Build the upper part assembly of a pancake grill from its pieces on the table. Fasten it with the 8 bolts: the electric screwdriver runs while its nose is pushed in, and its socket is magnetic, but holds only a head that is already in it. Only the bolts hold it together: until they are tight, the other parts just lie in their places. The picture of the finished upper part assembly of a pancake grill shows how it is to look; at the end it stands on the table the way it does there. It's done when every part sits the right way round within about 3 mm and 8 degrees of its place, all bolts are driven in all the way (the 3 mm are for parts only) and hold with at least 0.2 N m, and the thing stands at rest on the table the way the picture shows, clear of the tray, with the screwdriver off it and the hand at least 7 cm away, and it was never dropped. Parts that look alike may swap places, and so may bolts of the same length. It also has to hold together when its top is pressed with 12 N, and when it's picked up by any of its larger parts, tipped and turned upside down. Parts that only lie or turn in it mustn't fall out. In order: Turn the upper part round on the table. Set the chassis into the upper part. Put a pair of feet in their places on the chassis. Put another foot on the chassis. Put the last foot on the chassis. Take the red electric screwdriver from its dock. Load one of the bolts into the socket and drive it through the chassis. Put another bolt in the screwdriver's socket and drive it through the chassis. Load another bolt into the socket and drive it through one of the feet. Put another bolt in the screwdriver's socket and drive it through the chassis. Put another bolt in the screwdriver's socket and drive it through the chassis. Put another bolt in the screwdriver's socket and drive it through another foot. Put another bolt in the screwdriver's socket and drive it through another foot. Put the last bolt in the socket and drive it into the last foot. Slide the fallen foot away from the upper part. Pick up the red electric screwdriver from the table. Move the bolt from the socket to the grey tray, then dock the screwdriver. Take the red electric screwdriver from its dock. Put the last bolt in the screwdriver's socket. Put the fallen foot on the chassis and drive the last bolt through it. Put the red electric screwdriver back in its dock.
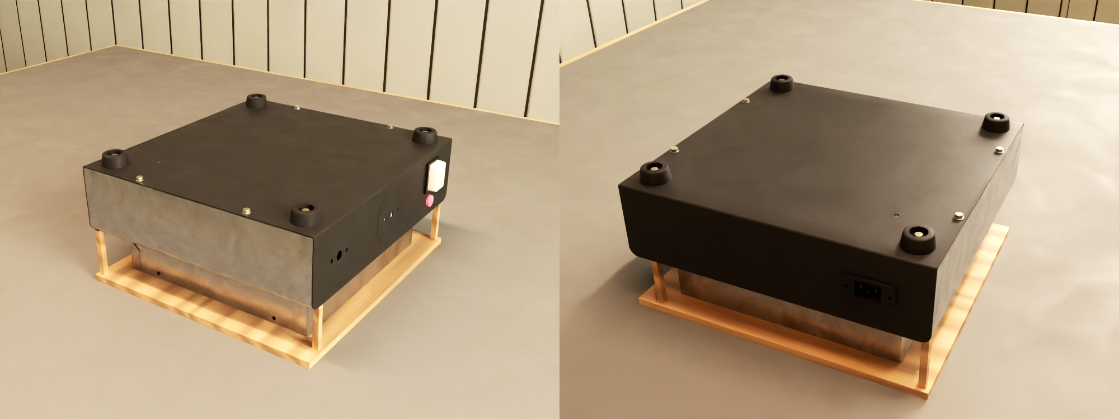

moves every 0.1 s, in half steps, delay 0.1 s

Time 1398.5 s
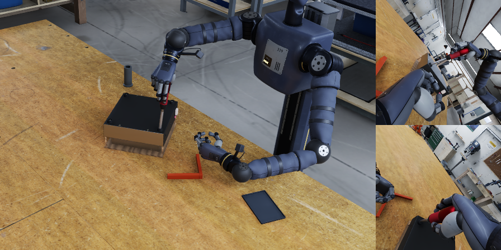C533 R492727636492600495471493405022t515530624i523567625m506566625r490543556l478542551e502709737 L534757627488483598599500512003t518466606i518440608m506457574r490460566l479461560e639759609

hold
hold
hold
hold
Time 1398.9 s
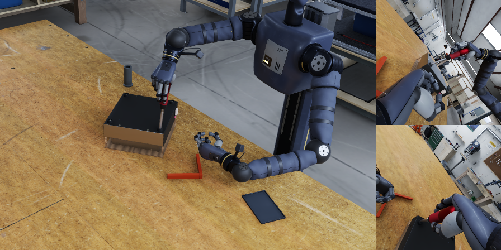C533 R492727636492600495471493405022t515530624i523567625m506566625r490543556l478542551e502709737 L534757627488483598599500512003t518466606i518440608m506457574r490460566l479461560e639759609

hold
hold
hold
hold
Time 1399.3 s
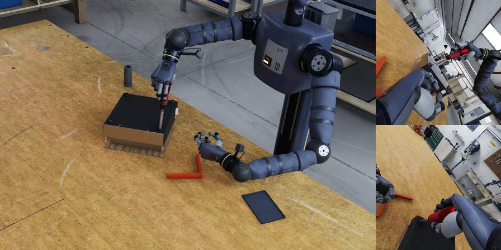C533 R492727636492600495471493405022t515530624i523567625m506566625r490543556l478542551e502709737 L534757627488483598599500512003t518466606i518440608m506457574r490460566l479461560e639759609

hold
hold
hold
hold
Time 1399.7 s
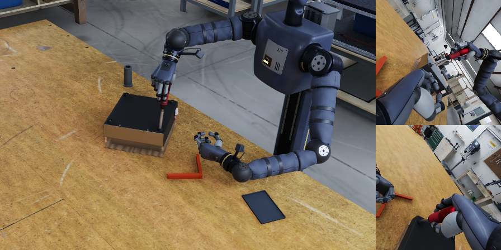C533 R492727636492600495471493405022t515530624i523567625m506566625r490543556l478542551e502709737 L534757627488483598599500512003t518466606i518440608m506457574r490460566l479461560e639759609

hold
R501494504
R500494500502500499500
R499492498505500497500
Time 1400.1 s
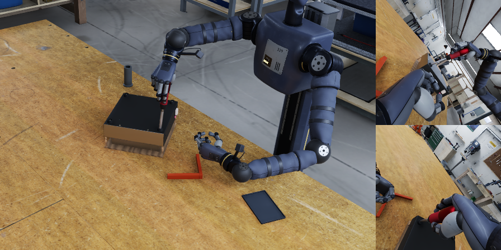C533 R492727636492600495471493405022t515530624i523567625m506566625r490543556l478542551e502709737 L534757627488483598599500512003t518466606i518440608m506457574r490460566l479461560e639759609

R497492497505500497500
R497492495505500497500
R497492495507500498500
R497492497505500497500
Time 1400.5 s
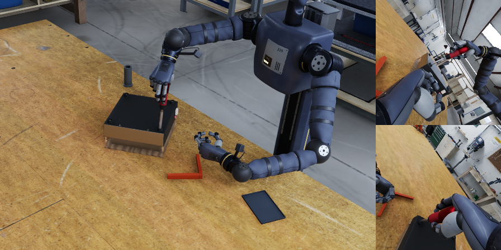C533 R491727635494600499471498404022t515530624i523567625m506566625r490543556l478542551e503707733 L534757627488483598599500512003t518466606i518440608m506457574r490460566l479461560e639759609

hold
hold
hold
hold
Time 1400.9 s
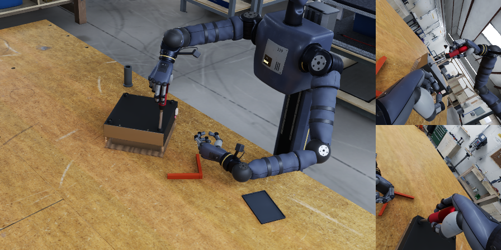C533 R491727634496600501471500404022t515530624i523567625m506566625r490543556l478542551e503707732 L534757627488483598599500512003t518466606i518440608m506457574r490460566l479461560e639759609

hold
hold
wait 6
R502492501502500501500
R499492498504500499500
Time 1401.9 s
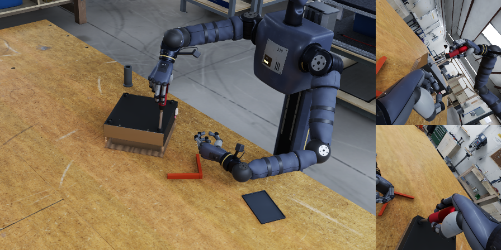C533 R491727634496600501471500404022t515530624i523567625m506566625r490543556l478542551e503707732 L534757627488483598599500512003t518466606i518440608m506457574r490460566l479461560e639759609

R497492495505500497500t501520494
R496492493507500496500
R496492493507500496500
R498494493507500496500t501520493
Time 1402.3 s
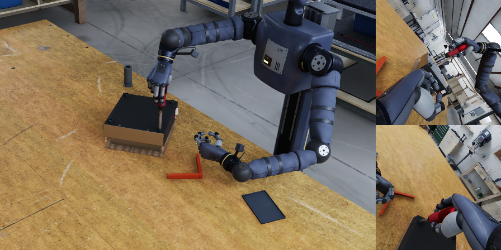C533 R490726633498600506471505404022t515530624i523567625m506566625r490543556l478542551e504705729 L534757627488483598599500512003t518466606i518440608m506457574r490460566l479461560e639759609

R497494495507500498500
hold
R501494498502500499500
R500494500
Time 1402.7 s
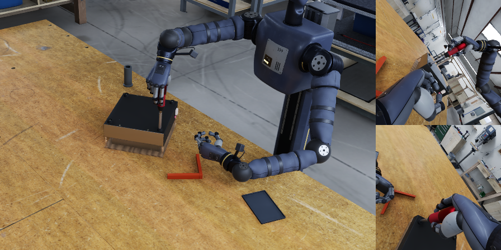C533 R489726632499600508471508405022t515530624i523567625m506566625r490543556l478542551e505704726 L534757627488483598599500512003t518466606i518440608m506457574r490460566l479461560e639759609

hold
hold
hold
hold
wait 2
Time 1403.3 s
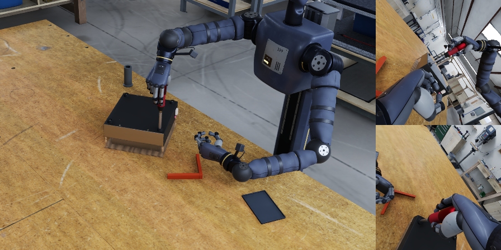C533 R489726632500600508471508405022t515530624i523567625m506566625r490543556l478542551e505704726 L534757627488483598599500512003t518466606i518440608m506457574r490460566l479461560e639759609

hold
hold
hold
hold
hold
hold
hold
Rt500520493
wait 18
Rm500490496
hold
hold
hold
hold
hold
hold
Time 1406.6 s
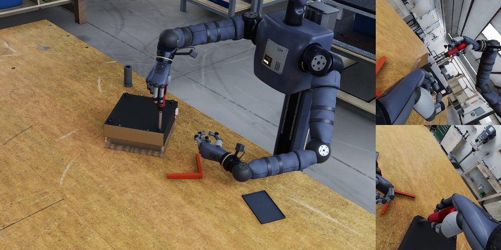C533 R489726632500600508471508405022t515530624i523567625m506566625r490543556l478542551e505703726 L534757627488483598599500512003t518466606i518440608m506457574r490460566l479461560e639759609

hold
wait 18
R500496500502500499500
R501496498505500497500
R501498498507500496500
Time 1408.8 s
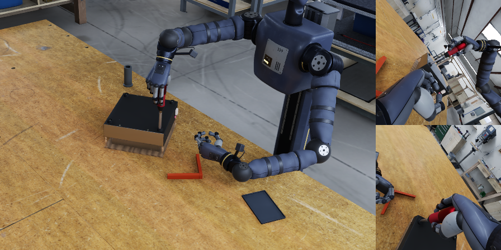C533 R489726632500600509471508405022t515530624i523567625m506566625r490543556l478542551e505703725 L534757627488483598599500512003t518466606i518440608m506457574r490460566l479461560e639759609

R501498496507500496500
R501500496
R501500498505500497500
hold
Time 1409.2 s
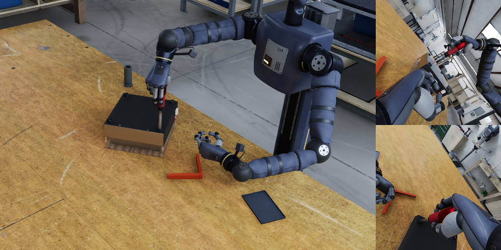C533 R489726631501599511471511405022t515530624i523567625m506567625r490543556l478542551e506703724 L534757627488483598599500512003t518466606i518440608m506457574r490460566l479461560e639759609

hold
hold
hold
hold
hold
Rt502520493
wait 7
R500500500505500495500
R500500500507500496500
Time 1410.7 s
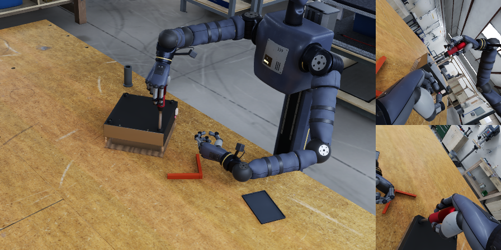C533 R489726631501599511471511405022t515530624i523567625m506567625r490543556l478542551e506702723 L534757627488483598599500512003t518466606i518440608m506457574r490460566l479461560e639759609

R501500498507500496500
R500500500507500496500i498486496m500488496
R500498500t502519494
hold
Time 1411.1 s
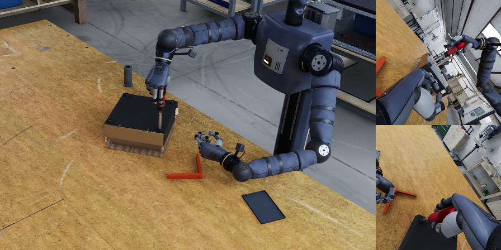C533 R489726631502599513471513405022t515531624i523568626m506567625r490543556l478542551e507702722 L534757627488483598599500512003t518466606i518440608m506457574r490460566l479461560e639759609

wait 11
R500500500
hold
hold
hold
hold
hold
hold
hold
hold
hold
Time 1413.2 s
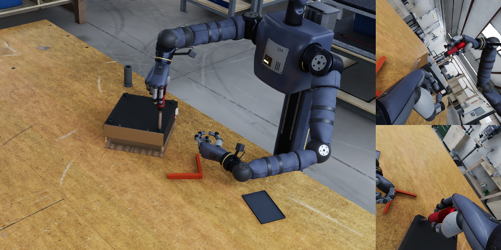C533 R489726631502599513471513405022t515531624i523568626m506567625r490543556l478542551e507702722 L534757627488483598599500512003t518466606i518440608m506457574r490460566l479461560e639759609

hold
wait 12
Rt503519494
hold
Rm500487495
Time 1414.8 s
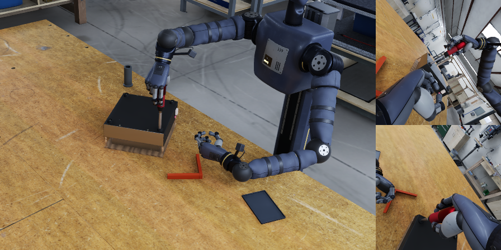C533 R489726631502599513471513405022t515531624i523568626m506568625r490543556l478542551e507702722 L534757627488483598599500512003t518466606i518440608m506457574r490460566l479461560e639759609

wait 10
R501500502502500499500
R505500505500500500500
R506500508500500500500e494498513
R506500508500500500500 Le498500499
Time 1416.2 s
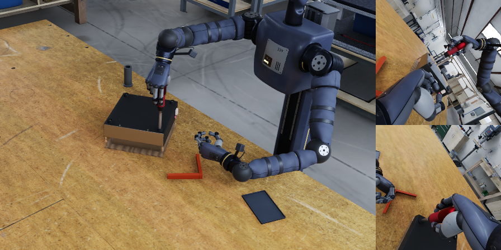C533 R490726632501599511471511405022t515531624i523568626m506567625r490543556l478542551e506702724 L534757627488483598599500512003t518466606i518440608m506457574r490460566l479461560e639759609

Rt502518494
hold
R501500502503500497500
hold
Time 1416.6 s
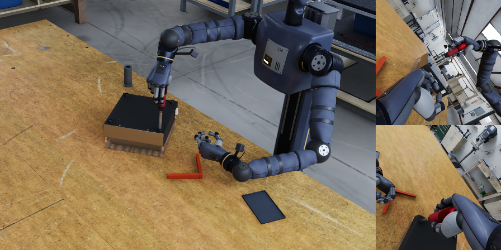C533 R490726632500600509471509405022t515531624i523568626m506568625r490543556l478542551e505702726 L534757627488483598599500512003t518466606i518440608m506457574r490460566l479461560e639759609

hold
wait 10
R501500502502500499500
R501500504
R503500505502500499500
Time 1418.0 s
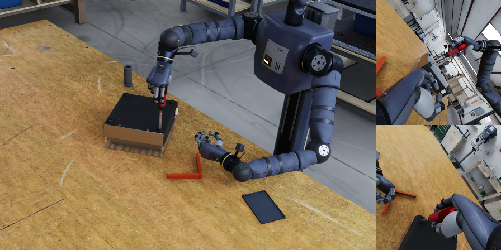C533 R490726632500600509471508405022t515531624i523568626m506568625r490543556l478542551e505702727 L534757627488483598599500512003t518466606i518440608m506457574r490460566l479461560e639759609

R503500505
R501500504502500499500
hold
hold
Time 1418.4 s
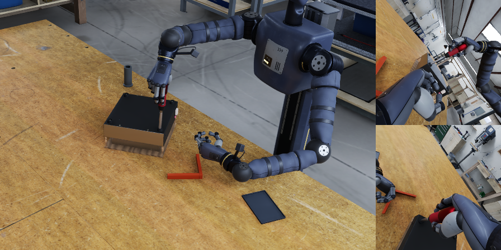C533 R490726633499600508471507405022t515531624i523568626m506568625r490543556l478542551e504702728 L534757627488483598599500512003t518466606i518440608m506457574r490460566l479461560e639759609

R501500502
hold
hold
hold
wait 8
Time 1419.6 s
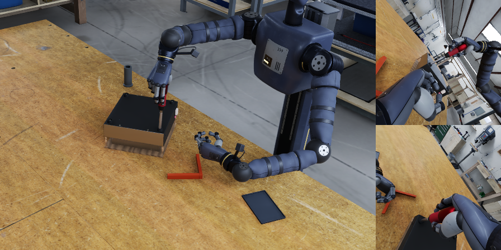C533 R490726633499600508471507405022t515531624i523568626m506568625r490543556l478542551e504702728 L534757627488483598599500512003t518466606i518440608m506457574r490460566l479461560e639759609

hold
hold
hold
hold
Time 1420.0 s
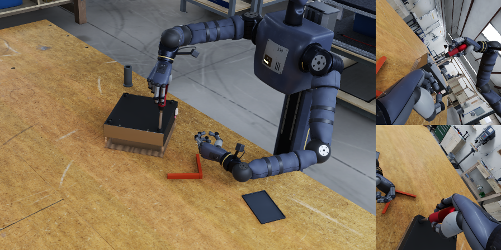C533 R490726633499600508471507405022t515531624i523568626m506568625r490543556l478542551e504702728 L534757627488483598599500512003t518466606i518440608m506457574r490460566l479461560e639759609

hold
hold
hold
hold
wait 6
